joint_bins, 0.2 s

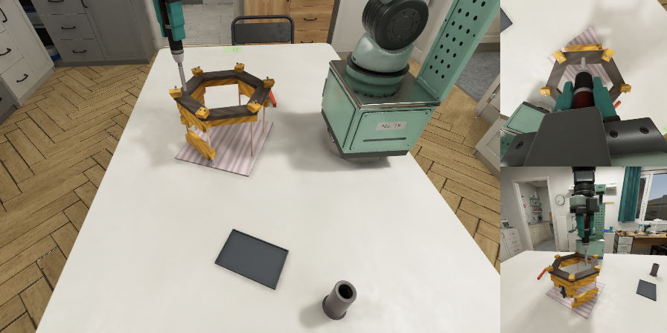R joints 3 30 13 81 -6 70 -36, 526 18 381, 0 1 -100, 71 -70 -1, 30. Camera 395 648 584, -4 -70 -72, -100 7 -1

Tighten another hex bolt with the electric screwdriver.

135 138 126 112 128 134 119 0
